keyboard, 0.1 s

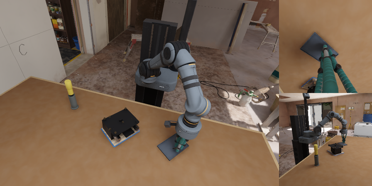R 251 669 408, 0 100 0, 55 0 -84, 15. Base. Camera 704, 5 63 78, 100 -8 0

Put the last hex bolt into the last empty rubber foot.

> a2 r13 w1 e2 j1 x5
